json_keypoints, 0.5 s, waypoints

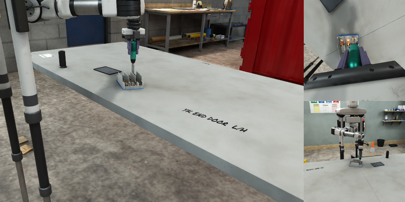R 705 -29 916, 0 0 -100, 97 -26 0, 30. Base. Camera -193 -1081 1210, 65 65 -38, 72 -69 4
{"arm": {"points": [705.8, -28.9, 1036.2, 681.1, -22.4, 916.3, 729.8, -35.4, 916.1]}, "base": [0.0, 0.0, 0.000]}

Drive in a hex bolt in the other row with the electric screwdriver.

{"arm": {"points": [706.0, -32.1, 1064.3, 694.4, -28.9, 944.4, 714.3, -34.1, 944.1]}, "base": [0.0, -0.1, 0.000]}
